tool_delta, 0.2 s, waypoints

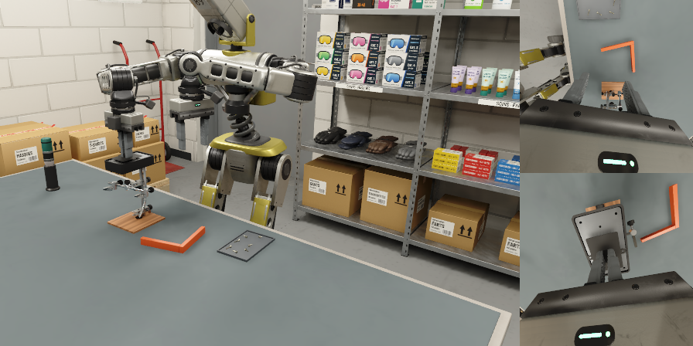R -376 374 1229, 0 100 0, 84 0 -55, 7. L -173 321 1160, 0 100 0, -72 0 -70, 62. Base. Camera 595, 1 33 94, 100 -2 0

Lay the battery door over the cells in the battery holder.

R500500503500500500498 L500500500500500500500
